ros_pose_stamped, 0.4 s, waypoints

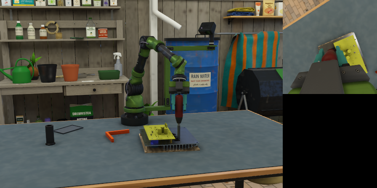R 502 123 194, 39 -12 -91, -31 -95 0, 40. Camera 1863 -316 510, -97 19 -17, 19 98 -1
pose: {position: {x: 0.5024, y: 0.1230, z: 0.1942}, orientation: {x: 0.966, y: -0.153, z: 0.208, w: 0.032}}
gripper: {position: 0.0402}

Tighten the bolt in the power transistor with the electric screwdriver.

pose: {position: {x: 0.5021, y: 0.1236, z: 0.1896}, orientation: {x: 0.965, y: -0.153, z: 0.210, w: 0.032}}
gripper: {position: 0.0003}
